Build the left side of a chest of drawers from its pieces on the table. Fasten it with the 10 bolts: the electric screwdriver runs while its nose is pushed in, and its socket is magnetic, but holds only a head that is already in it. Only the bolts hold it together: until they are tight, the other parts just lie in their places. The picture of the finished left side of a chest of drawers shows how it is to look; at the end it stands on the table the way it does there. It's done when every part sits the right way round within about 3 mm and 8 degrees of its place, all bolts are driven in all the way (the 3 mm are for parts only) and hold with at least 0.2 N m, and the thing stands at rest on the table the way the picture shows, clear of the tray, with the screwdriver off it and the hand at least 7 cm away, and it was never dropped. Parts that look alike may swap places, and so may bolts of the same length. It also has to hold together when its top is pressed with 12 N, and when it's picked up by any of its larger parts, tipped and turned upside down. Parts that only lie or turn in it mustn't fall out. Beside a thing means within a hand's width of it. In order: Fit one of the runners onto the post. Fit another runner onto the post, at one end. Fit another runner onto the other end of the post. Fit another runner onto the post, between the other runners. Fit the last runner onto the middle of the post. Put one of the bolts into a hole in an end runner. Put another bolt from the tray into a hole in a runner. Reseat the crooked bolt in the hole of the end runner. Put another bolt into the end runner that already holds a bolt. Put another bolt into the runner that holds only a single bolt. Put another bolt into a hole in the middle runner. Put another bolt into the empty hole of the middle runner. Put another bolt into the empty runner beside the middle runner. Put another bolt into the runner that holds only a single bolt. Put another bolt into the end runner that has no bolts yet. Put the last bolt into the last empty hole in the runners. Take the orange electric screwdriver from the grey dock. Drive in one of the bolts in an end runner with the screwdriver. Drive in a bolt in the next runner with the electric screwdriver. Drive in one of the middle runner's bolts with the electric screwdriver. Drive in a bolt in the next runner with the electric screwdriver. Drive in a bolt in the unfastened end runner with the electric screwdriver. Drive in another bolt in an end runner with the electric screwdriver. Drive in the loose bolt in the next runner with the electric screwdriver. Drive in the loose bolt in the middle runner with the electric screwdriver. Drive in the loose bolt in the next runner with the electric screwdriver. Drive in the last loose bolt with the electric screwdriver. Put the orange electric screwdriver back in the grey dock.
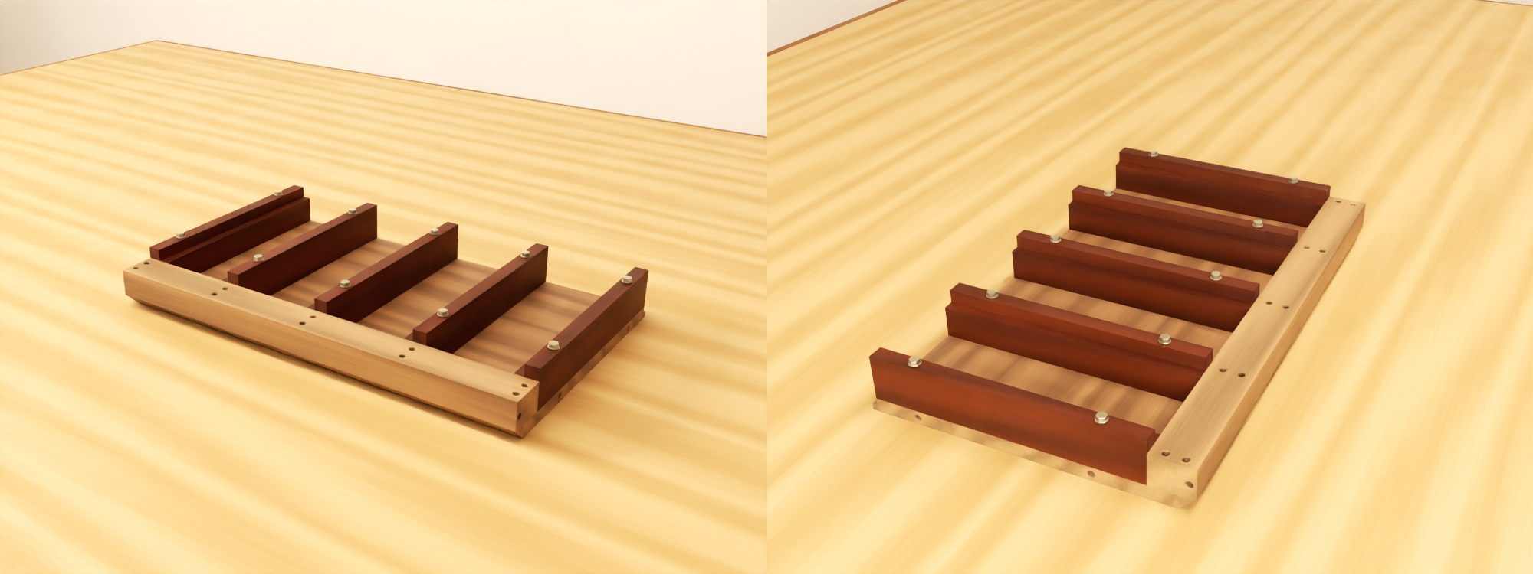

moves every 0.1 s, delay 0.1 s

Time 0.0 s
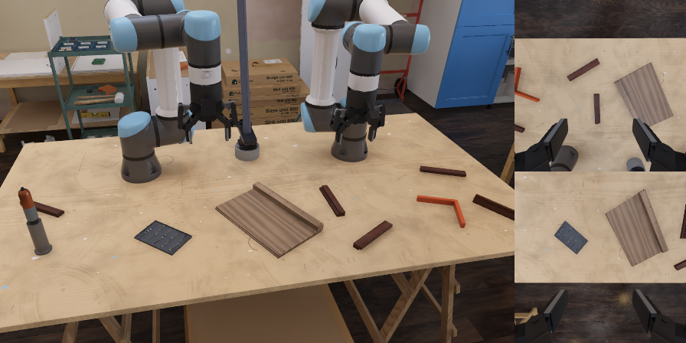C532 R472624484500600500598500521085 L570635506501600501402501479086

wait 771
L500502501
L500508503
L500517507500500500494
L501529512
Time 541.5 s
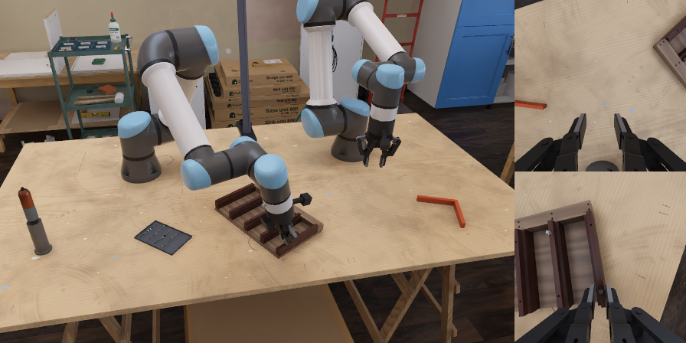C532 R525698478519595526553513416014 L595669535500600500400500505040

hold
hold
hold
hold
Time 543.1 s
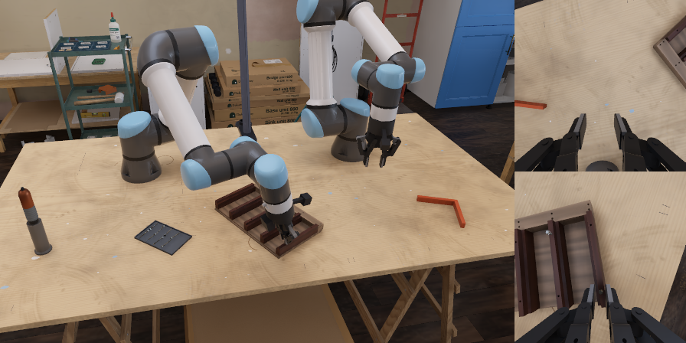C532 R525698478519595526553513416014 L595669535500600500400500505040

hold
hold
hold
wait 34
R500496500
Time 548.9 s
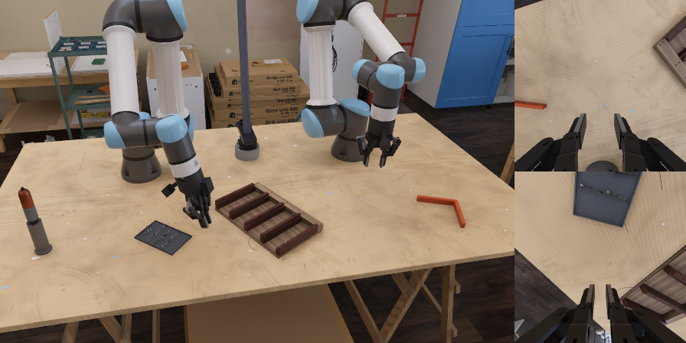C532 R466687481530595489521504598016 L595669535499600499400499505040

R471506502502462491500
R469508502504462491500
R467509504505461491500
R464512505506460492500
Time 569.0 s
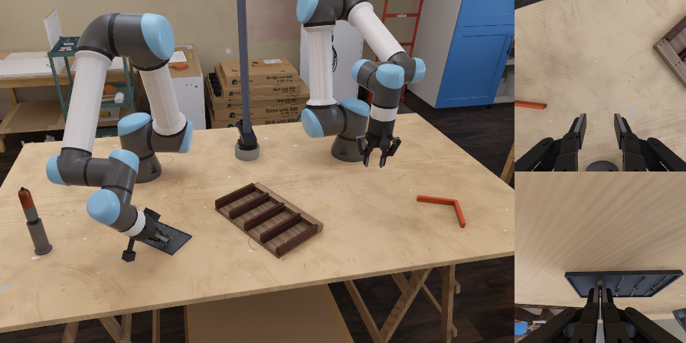C532 R435706484532580551415500553002 L595669535500600500400500505040

R528470505492495505500
R539471506488492507500
R545477507486492507500
R550481508483491508500
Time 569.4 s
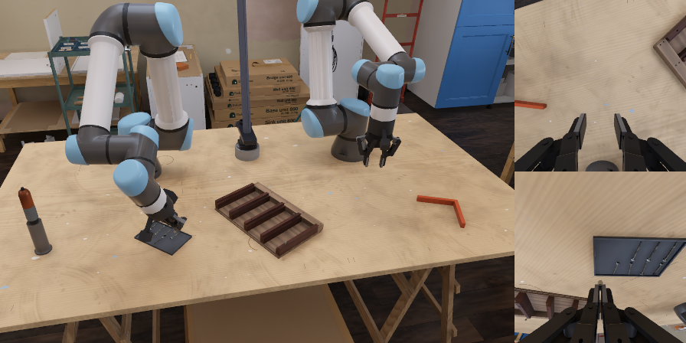C532 R448695486521589541411500545002 L595669534500600500400500505040

R551485508481490508500
R553486507478489508500
R551489507477488507500
R553490507476488506500
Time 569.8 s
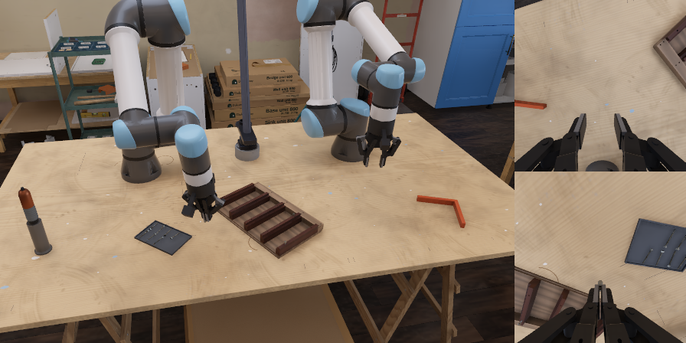C532 R470688489504599516405499531002 L595669535500600500400500505040

R553491507475488505500
R553493506475487504500
R554494507474487503500
R554495507475488502500
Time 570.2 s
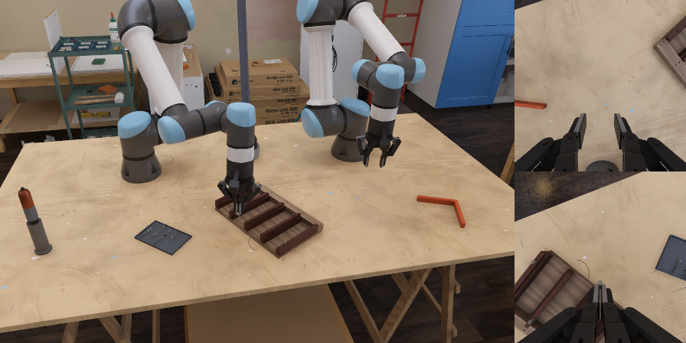C532 R493684492497598480401500512002 L595669535500600500400500505040

R556496507475488501500
R556498506476488499500
R556501507477488498500
R555504508479489498500
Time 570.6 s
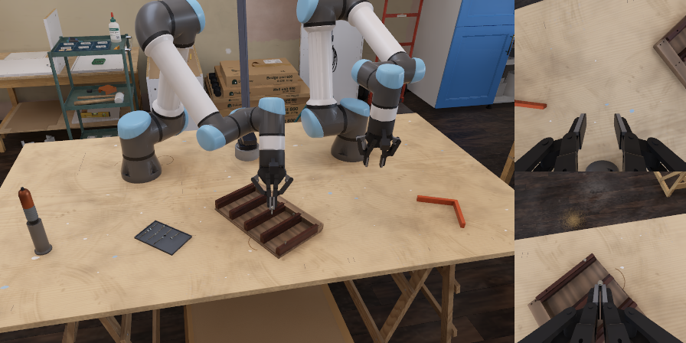C532 R517682496503585447400500495002 L595669535500600500400500505040

R555508508480490498500
R549516507483492497500
R541525506487494497500
R526526503491496498500
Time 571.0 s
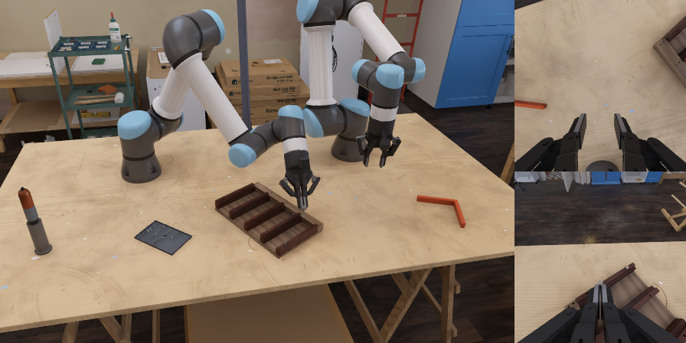C532 R539687499513569428402500482002 L595669535500600500400500505040

R512524500
R502518498
R500512498
R500506499
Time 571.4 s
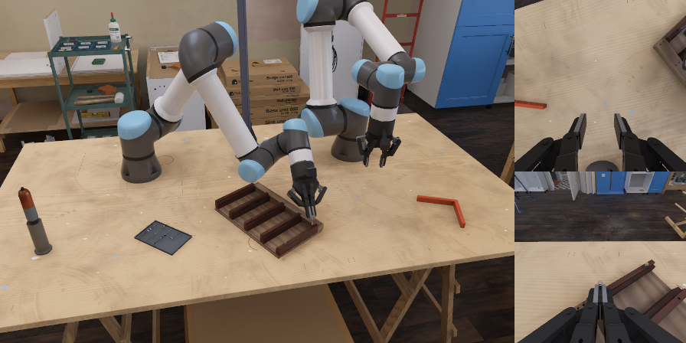C532 R544695500516564425402500479002 L595669535500600500400500505040

hold
hold
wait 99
R499502501
R499503501
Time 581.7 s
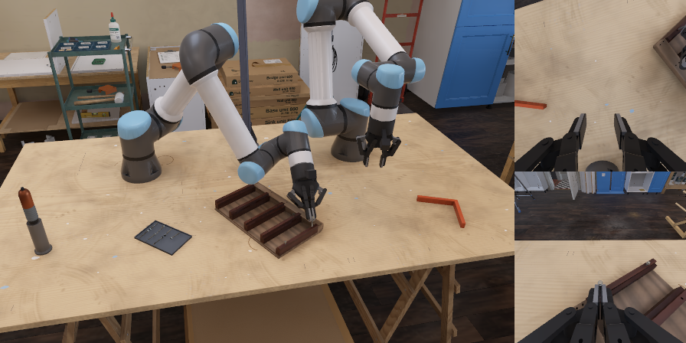C532 R544696500516564425402500479002 L595669535500600500400500505040

R499503501
R499502500
R500502500
R500502500
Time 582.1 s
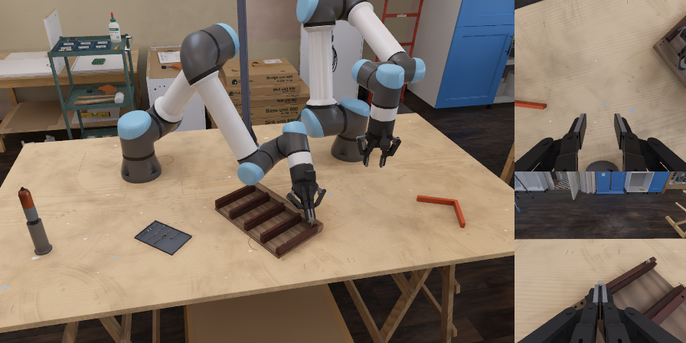C532 R544697500516564425402500479002 L595669535500600500400500505040

R500502500
hold
R500502500
R500503500
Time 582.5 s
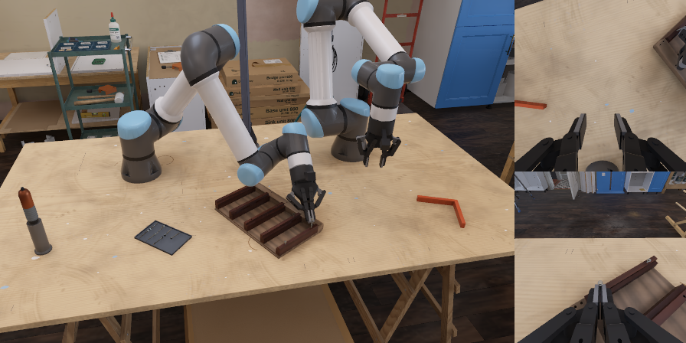C532 R544698500516564425402500479002 L595669535500600500400500505040

R500504500
R500504500
R500503500
hold
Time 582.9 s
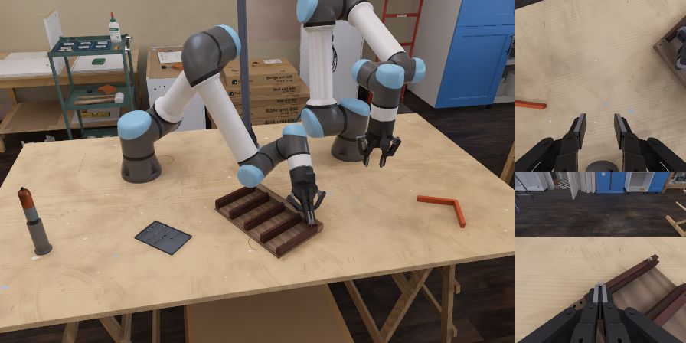C532 R544699500516564425402500479002 L595669535500600500400500505040

hold
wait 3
R500500500500500500514
R500500500500500500505
hold
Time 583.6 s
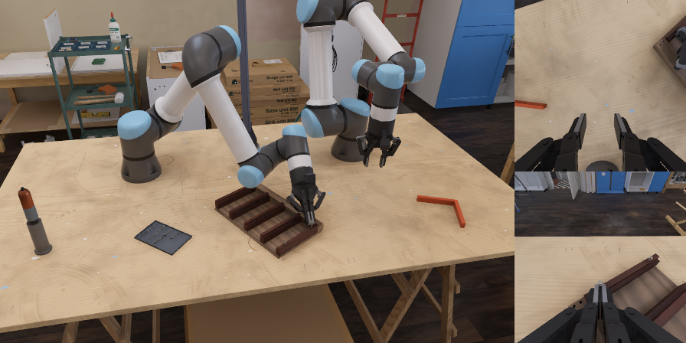C532 R544700500516564425402500479007 L595669535500600500400500505040

hold
hold
hold
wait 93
R500497502
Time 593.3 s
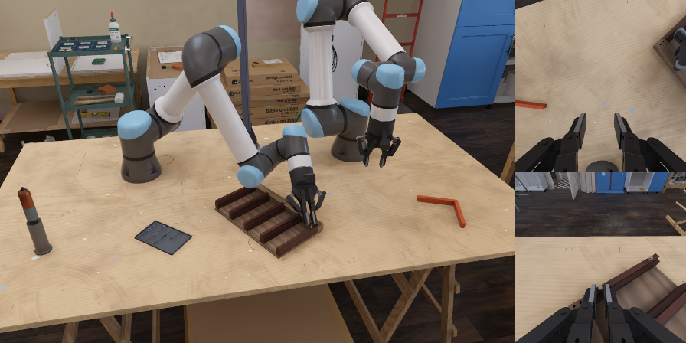C532 R544700500516564425402500479011 L595669535500600500400500505040

R499489505
R492480508502500500500
R479474508506502501500
R465474506510505502500
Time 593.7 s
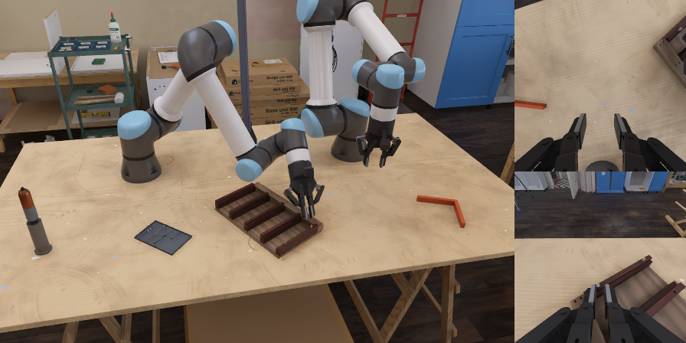C532 R541694502516566426402501480011 L595669535500600500400500505040

R455482502514508503500
R448488497518510503500
R444492495522512502500
R443495494524513501500
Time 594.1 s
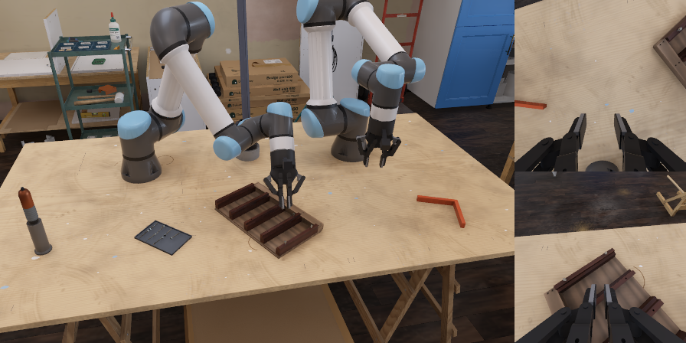C532 R522687503506580440400501491011 L595669535499600500400500505040

R443498494526514501500
R443499495527515499500
R443500495528515498500
R445502495528515496503
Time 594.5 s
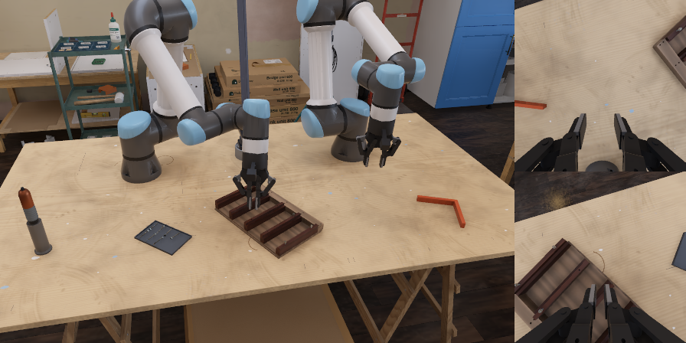C532 R498686500498596473401501512011 L595669535499600499400500505040

R446505494528516495500
R446506493527515493496
R446507493526515492500
R446507493525514491500
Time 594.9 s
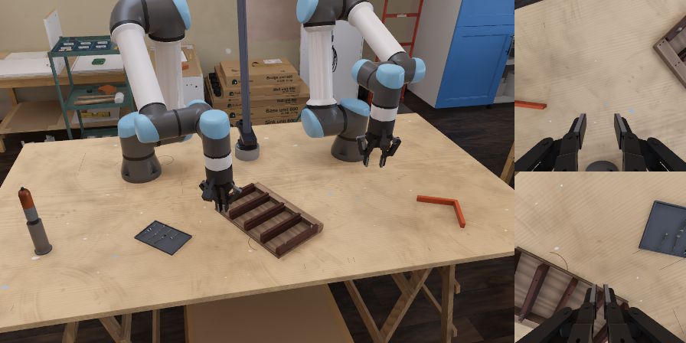C532 R475688498505599511406501534009 L595669535500600499400500505040

R447508492523513490500
R450510492520512490500
R450516492518511491500
R455521494515509492500
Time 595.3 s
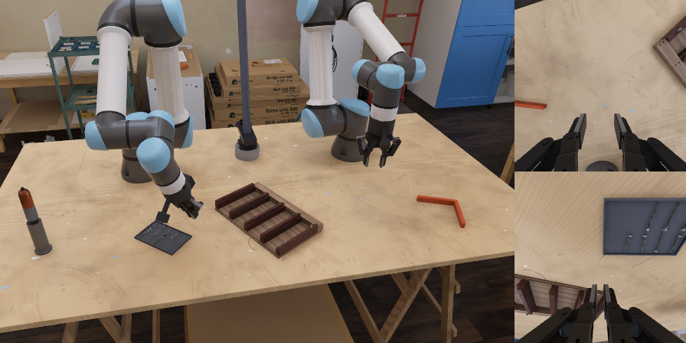C532 R453692495524589538414501551009 L595669535500600499400500505040

R465526495511506494500
R478525497507504496500
R489520499
R497513499
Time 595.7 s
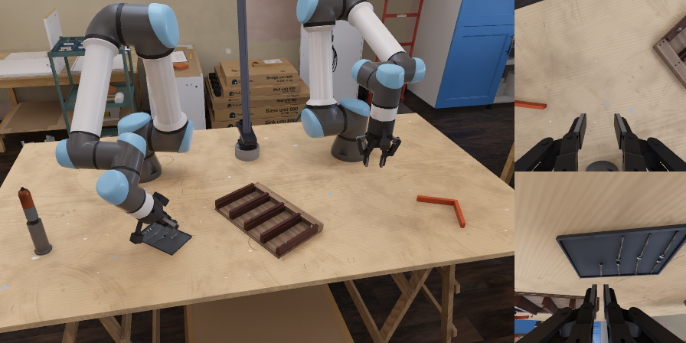C532 R440702493535580548419500559009 L595669535500600499400500505040

hold
hold
R500500500500500500500
hold
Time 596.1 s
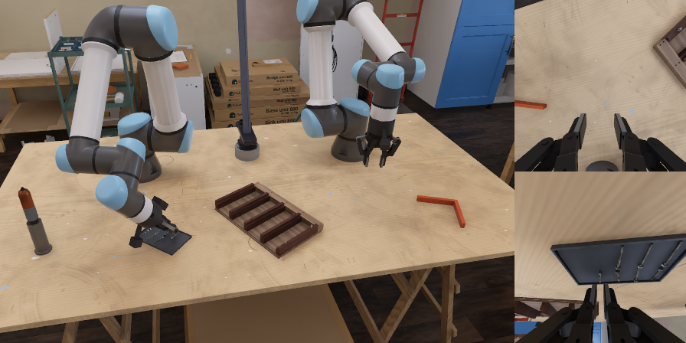C532 R440705493535580548419500559009 L595669535500600500400500505040

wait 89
R500501500
R500506500
R501509501
R501509501
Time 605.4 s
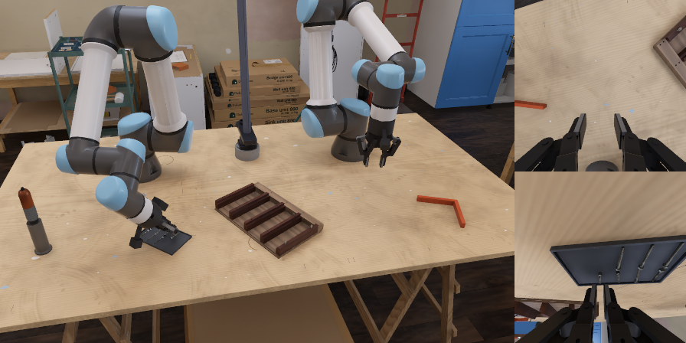C532 R440706493535580548419500559009 L595669535500600500400500505040

R500506500
R500504500
R500502500500500500491
hold
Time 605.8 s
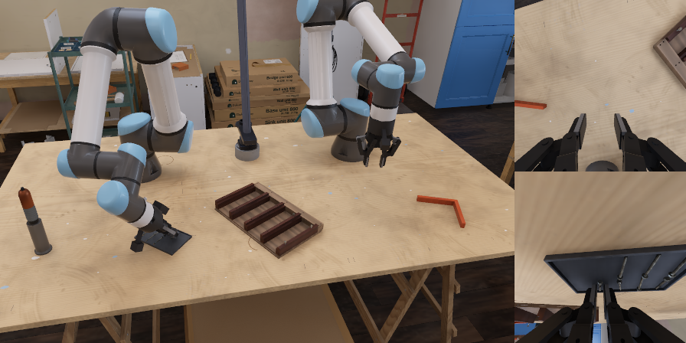C532 R440708493535580548419500559009 L595669535500600500400500505040

hold
hold
hold
hold
hold
hold
hold
hold
hold
hold
hold
hold
hold
hold
hold
hold
hold
hold
hold
hold
hold
hold
hold
hold
hold
hold
hold
hold
hold
hold
hold
hold
hold
hold
hold
R500501500
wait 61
R500495501
R501486501499500501500
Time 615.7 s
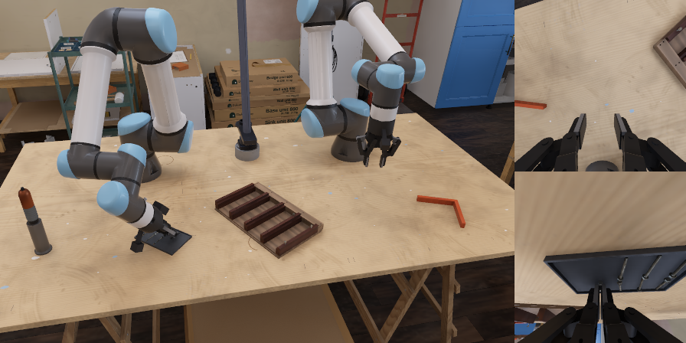C532 R440708493535580548419500559002 L595669535500600500400500505040

R509475500495499504500
R522468499490498508500
R536468500484497511500
R545474502479496514500
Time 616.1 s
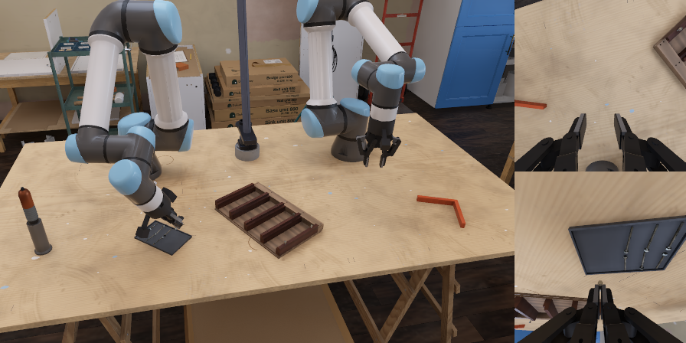C532 R446698493528587540418499557002 L595669535500600500400500505040

R549481503475496517500
R552485502472496518500
R554486500469495518500
R553488500468495517500
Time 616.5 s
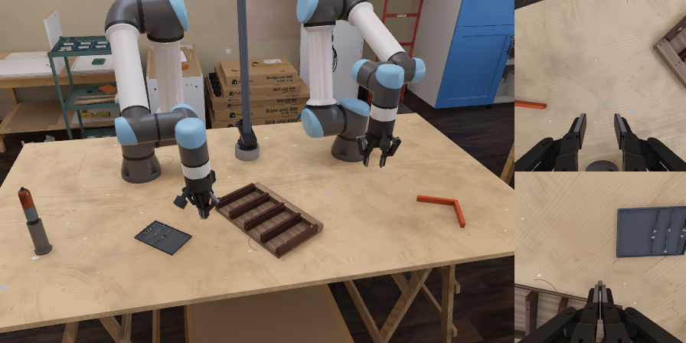C532 R467690494502600506415498552002 L595669535500600500400500505040

R554490501468495517500
R556492502468495517500
R555495502470495515500
R555498502471495513500
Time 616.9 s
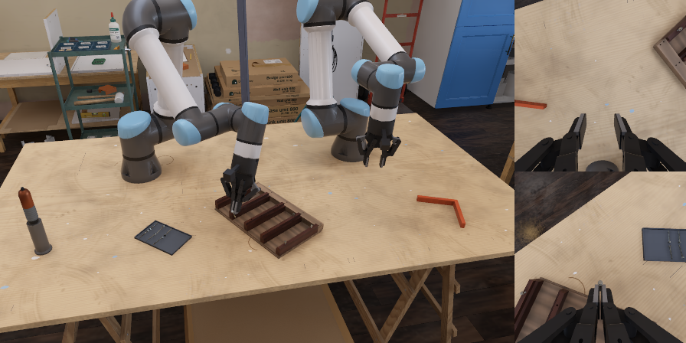C532 R490685494479590461411499546002 L595669535500600500400500505040

R552506502474496512500
R545519502479497510500
R531526501486497506500
R516526500493498503500
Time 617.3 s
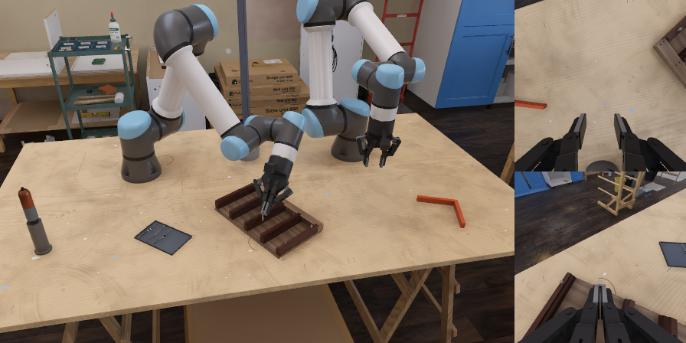C532 R511689495469568433409500542002 L595669535500600500400500505040

R505520499
R500513499
R499508500
hold
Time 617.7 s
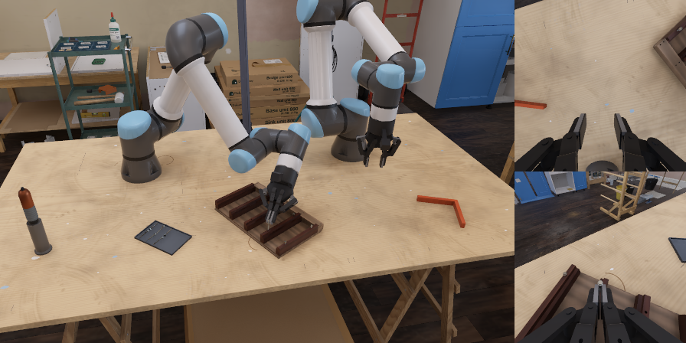C532 R513696495469564430409500541002 L596669535500600500400500505040

hold
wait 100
R499501500
R499502500
R500502500
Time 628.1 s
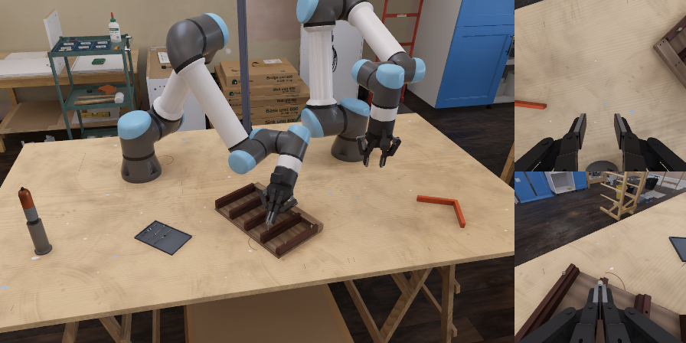C532 R513697495469564430409500541002 L595669535500600500400500505040

R500502500
R500502500
R500502500
R500502500
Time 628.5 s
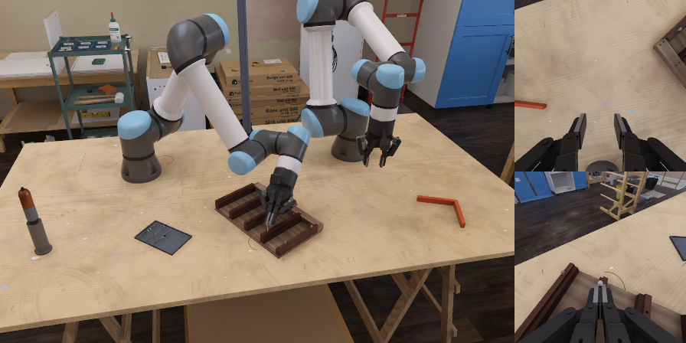C532 R513698495469564430409500541002 L595669535500600500400500505040

R500502500
R500502500
R500503500
R500504500
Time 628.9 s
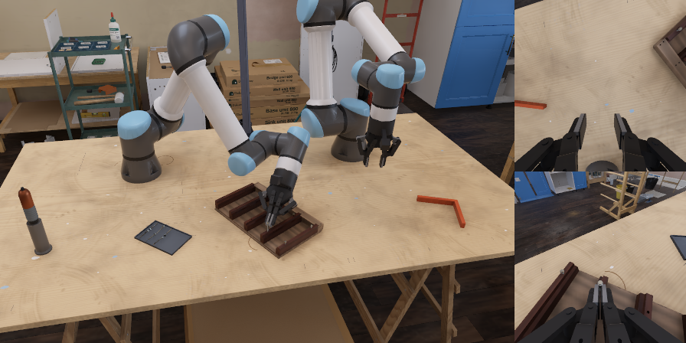C532 R513698495469564430409500541002 L595669535500600500400500505040

R500503500
hold
hold
hold
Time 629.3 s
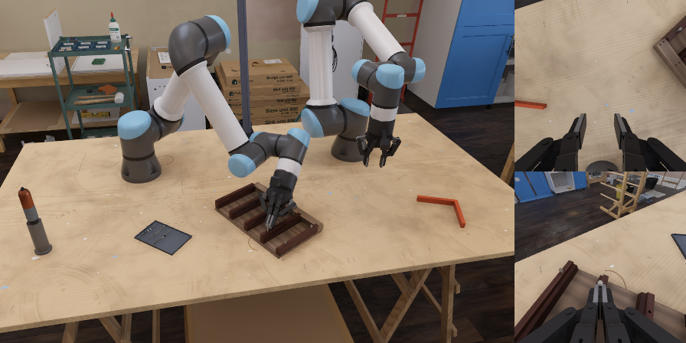C532 R513700495469564430409500541002 L595669535500600500400500505040

hold
hold
R500500500500500500514
R500500500500500500505
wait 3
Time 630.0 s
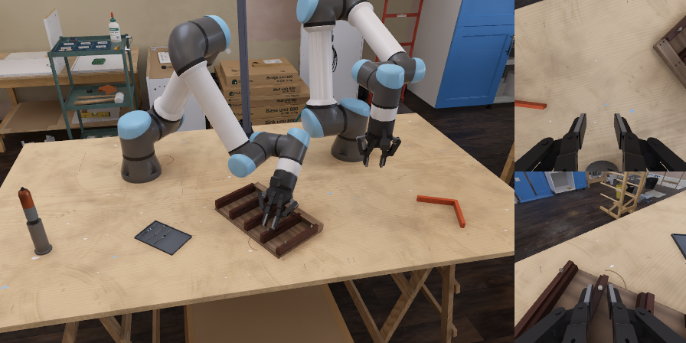C532 R513700495469564430409500541020 L595669535500600500400500505040

hold
hold
hold
hold
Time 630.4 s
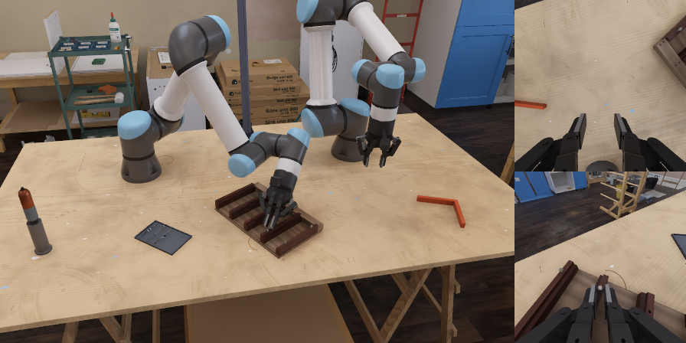C532 R513700495469564430409500541011 L595669535500600500400500505040

hold
hold
hold
hold
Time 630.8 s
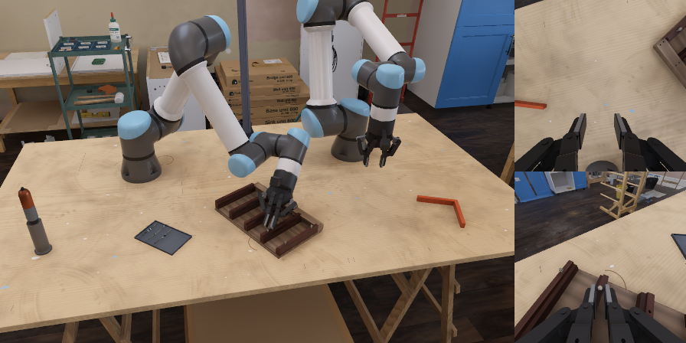C532 R513700495469564430409500541011 L595669535500600500400500505040

hold
hold
hold
hold
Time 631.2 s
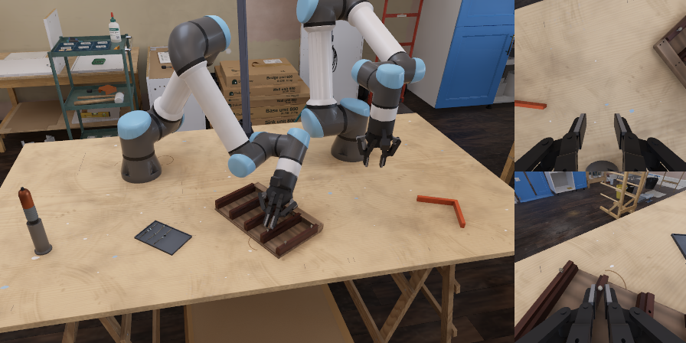C532 R513700495469564430409500541011 L595669535500600500400500505040

hold
hold
hold
hold
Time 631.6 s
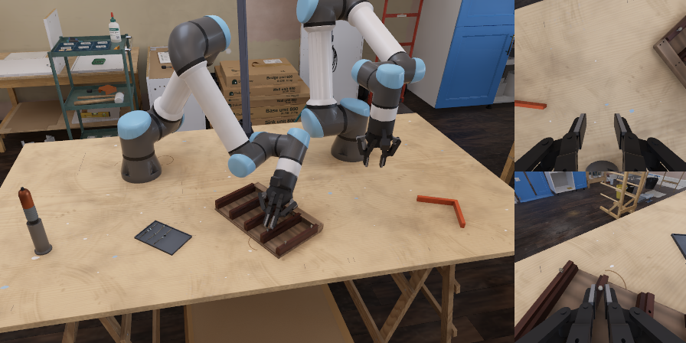C532 R513700495469564430409500541011 L595669535500600500400500505040

hold
hold
hold
hold
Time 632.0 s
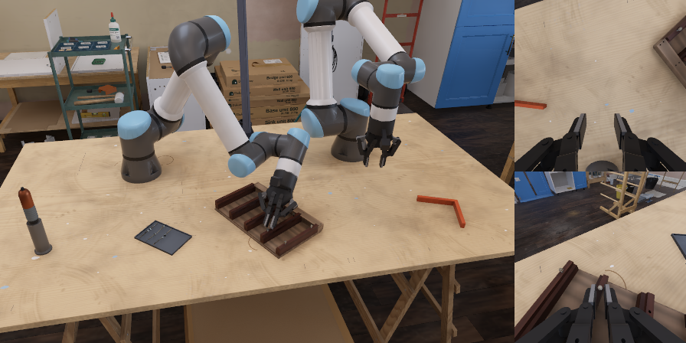C532 R513700495469564430409500541011 L595669535500600500400500505040

hold
hold
hold
hold
